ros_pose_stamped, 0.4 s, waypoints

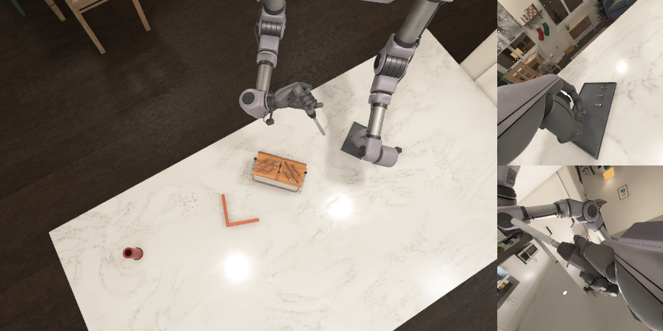R 371 -43 419, 55 70 45, -79 61 2, 0, tips 64 96 78, 20 32 76, 5 29 63, -10 28 59, -27 39 71. L 300 204 31, -7 -2 -100, 88 46 -7, 0, tips 16 -41 107, 21 -53 109, 5 -44 67, -12 -41 60, -27 -39 54. Base. Camera 864 -172 1358, -28 -5 -96, -16 99 0
right_pose: {position: {x: 0.3708, y: -0.0429, z: 0.4185}, orientation: {x: -0.224, y: 0.474, z: 0.377, w: 0.764}}
right_gripper: {position: 0.0000}
right_thumb: {thumb_x: 0.0644, thumb_y: 0.0964, thumb_z: 0.0784}
right_index: {index_x: 0.0204, index_y: 0.0325, index_z: 0.0762}
right_middle: {middle_x: 0.0050, middle_y: 0.0288, middle_z: 0.0633}
right_ring: {ring_x: -0.0103, ring_y: 0.0278, ring_z: 0.0592}
right_little: {little_x: -0.0272, little_y: 0.0395, little_z: 0.0709}
left_pose: {position: {x: 0.2997, y: 0.2035, z: 0.0315}, orientation: {x: -0.518, y: -0.854, z: 0.026, w: 0.028}}
left_gripper: {position: 0.0000}
left_thumb: {thumb_x: 0.0156, thumb_y: -0.0413, thumb_z: 0.1072}
left_index: {index_x: 0.0214, index_y: -0.0530, index_z: 0.1086}
left_middle: {middle_x: 0.0050, middle_y: -0.0440, middle_z: 0.0672}
left_ring: {ring_x: -0.0115, ring_y: -0.0412, ring_z: 0.0598}
left_little: {little_x: -0.0274, little_y: -0.0386, little_z: 0.0542}
base: {forward: 0.0000, left: 0.0000, turn_left: 0.000}

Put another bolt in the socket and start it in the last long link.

right_pose: {position: {x: 0.3714, y: -0.0426, z: 0.4190}, orientation: {x: -0.225, y: 0.475, z: 0.377, w: 0.763}}
right_thumb: {thumb_x: 0.0649, thumb_y: 0.0952, thumb_z: 0.0802}
right_index: {index_x: 0.0204, index_y: 0.0326, index_z: 0.0705}
right_middle: {middle_x: 0.0050, middle_y: 0.0306, middle_z: 0.0592}
right_ring: {ring_x: -0.0104, ring_y: 0.0292, ring_z: 0.0556}
right_little: {little_x: -0.0272, little_y: 0.0396, little_z: 0.0689}
left_pose: {position: {x: 0.3254, y: 0.1756, z: 0.0631}, orientation: {x: -0.335, y: -0.926, z: 0.118, w: 0.127}}
left_thumb: {thumb_x: 0.0165, thumb_y: -0.0434, thumb_z: 0.1062}
left_index: {index_x: 0.0214, index_y: -0.0498, index_z: 0.1067}
left_middle: {middle_x: 0.0050, middle_y: -0.0441, middle_z: 0.0670}
left_ring: {ring_x: -0.0116, ring_y: -0.0410, ring_z: 0.0598}
left_little: {little_x: -0.0275, little_y: -0.0393, little_z: 0.0544}
base: {forward: 0.0000, left: -0.0002, turn_left: 0.000}
